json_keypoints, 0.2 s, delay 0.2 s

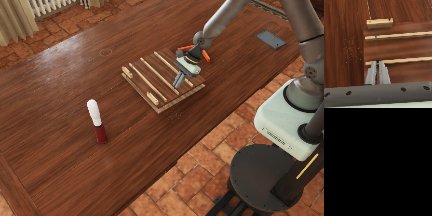R 477 295 74, 7 55 -83, 99 -11 2, 5. Base. Camera -113 934 963, 47 -43 -77, -68 -73 0
{"arm": {"points": [467.7, 228.4, 173.8, 464.3, 296.1, 74.1, 489.1, 293.4, 74.5]}, "base": [0.0, 0.0, 0.000]}

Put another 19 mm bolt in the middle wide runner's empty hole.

{"arm": {"points": [467.1, 227.9, 165.7, 466.3, 295.4, 66.0, 486.3, 293.3, 66.4]}, "base": [0.0, 0.2, 0.000]}
